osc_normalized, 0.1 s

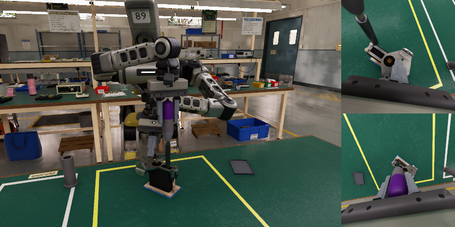R 530 45 1029, -1 0 -100, 17 -98 0, 36. L 456 -9 880, 53 -18 -83, -30 -95 1, 0. Base. Camera 1174 -16 1234, -95 10 -28, 11 99 -1

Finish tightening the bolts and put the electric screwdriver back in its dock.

[-0.007, 0.037, -0.005, 0.000, 0.000, 0.000, 0.53, 0.000, 0.000, 0.000, 0.000, 0.000, 0.000, 1.00, 0.000, 0.000, 0.000]
